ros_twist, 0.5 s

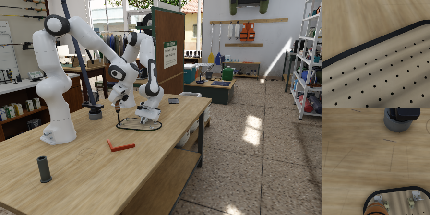R 269 -74 184, -54 -1 -84, -1 100 0, 33. L 413 7 25, -18 -68 -71, -96 27 -2, 0. Camera 1134 -1221 605, -40 86 -32, 91 42 -2

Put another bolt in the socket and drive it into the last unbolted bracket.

right_twist: {linear: {x: 0.000, y: 0.000, z: -0.002}, angular: {x: 0.00, y: 0.00, z: 0.00}}
right_gripper: {position: 0.023}
left_twist: {linear: {x: 0.000, y: 0.000, z: 0.000}, angular: {x: 0.00, y: 0.00, z: 0.00}}
left_gripper: {position: 0.005}
